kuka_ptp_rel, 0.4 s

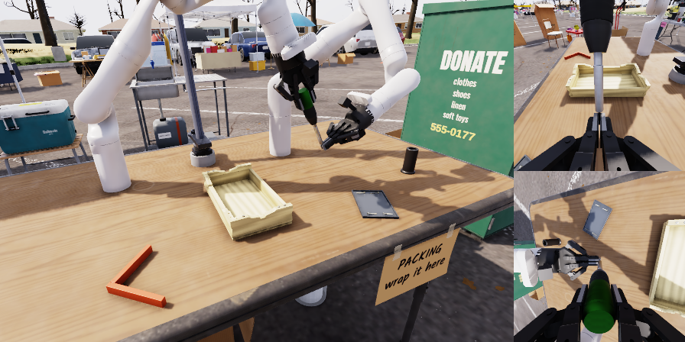R joints 75 43 61 65 -61 82 -21, 421 211 308, -3 43 -90, 0 -90 -43, 33. L joints -55 49 -31 108 -32 65 140, 419 303 163, -2 -87 -48, -100 2 -1, 2. Camera 1073 -218 460, -83 35 -43, 41 91 -4

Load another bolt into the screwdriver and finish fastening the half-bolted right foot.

R: PTP_REL {A1 0.11, A2 -0.34, A3 0.04, A4 0.62, A5 0.20, A6 -0.13, A7 0.38}
R: GRIP(0.4)
L: PTP_REL {A1 -0.07, A2 -0.06, A3 0.06, A4 -0.21, A5 0.14, A6 0.25, A7 -0.10}
L: GRIP(16.9)
